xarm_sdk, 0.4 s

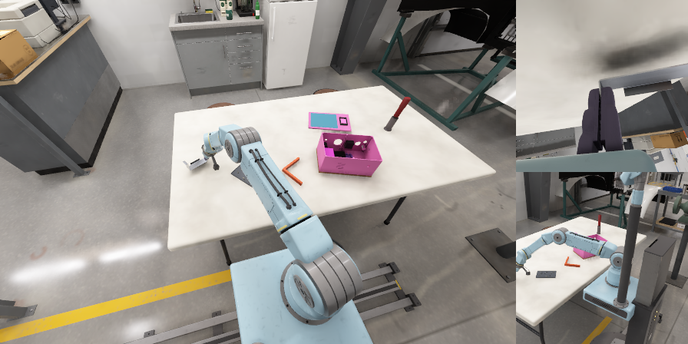R 775 257 803, 37 30 -88, -50 86 8, 0. Base. Camera 13 166 1564, 61 -16 -78, -25 -97 0
arm.set_servo_cartesian([774.7, 256.9, 803.2, 174.6, 28.4, -152.2])
arm.set_gripper_position(2)
base.move(0.0, 0.0, 0.0)

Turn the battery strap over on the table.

arm.set_servo_cartesian([733.1, 254.9, 809.9, 153.5, 11.2, -175.7])
base.move(0.0, -0.2, 0.0)
